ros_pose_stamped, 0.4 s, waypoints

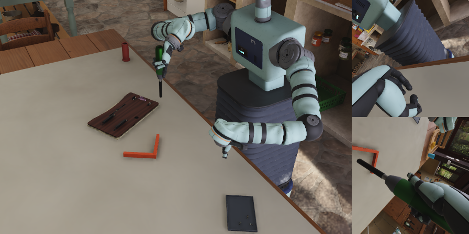R 562 -44 320, 80 -37 -47, 32 93 -18, 0, tips 57 79 66, 17 28 69, 4 21 56. L 418 302 74, 2 2 -100, 67 74 3, 4, tips 15 -27 91, 15 -52 92, 5 -36 62. Base. Camera 1073 1111 1003, -39 -71 -59, -88 48 0
right_pose: {position: {x: 0.5617, y: -0.0439, z: 0.3195}, orientation: {x: 0.098, y: 0.853, z: -0.158, w: 0.488}}
right_gripper: {position: 0.0000}
right_thumb: {thumb_x: 0.0568, thumb_y: 0.0793, thumb_z: 0.0661}
right_index: {index_x: 0.0173, index_y: 0.0283, index_z: 0.0695}
right_middle: {middle_x: 0.0043, middle_y: 0.0211, middle_z: 0.0561}
left_pose: {position: {x: 0.4183, y: 0.3022, z: 0.0738}, orientation: {x: 0.358, y: 0.934, z: 0.013, w: 0.005}}
left_gripper: {position: 0.0043}
left_thumb: {thumb_x: 0.0147, thumb_y: -0.0272, thumb_z: 0.0907}
left_index: {index_x: 0.0150, index_y: -0.0520, index_z: 0.0916}
left_middle: {middle_x: 0.0053, middle_y: -0.0363, middle_z: 0.0620}
base: {forward: 0.0000, left: 0.0000, turn_left: 0.000}

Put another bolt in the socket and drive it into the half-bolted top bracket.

right_pose: {position: {x: 0.5617, y: -0.0432, z: 0.3200}, orientation: {x: 0.098, y: 0.854, z: -0.158, w: 0.486}}
right_thumb: {thumb_x: 0.0541, thumb_y: 0.0795, thumb_z: 0.0680}
right_index: {index_x: 0.0173, index_y: 0.0269, index_z: 0.0633}
right_middle: {middle_x: 0.0045, middle_y: 0.0249, middle_z: 0.0504}
left_pose: {position: {x: 0.4185, y: 0.3029, z: 0.0736}, orientation: {x: 0.358, y: 0.934, z: 0.013, w: 0.005}}
left_gripper: {position: 0.0047}
left_thumb: {thumb_x: 0.0144, thumb_y: -0.0275, thumb_z: 0.0910}
left_index: {index_x: 0.0151, index_y: -0.0513, index_z: 0.0913}
left_middle: {middle_x: 0.0053, middle_y: -0.0363, middle_z: 0.0613}
base: {forward: 0.0313, left: 0.1105, turn_left: 0.002}
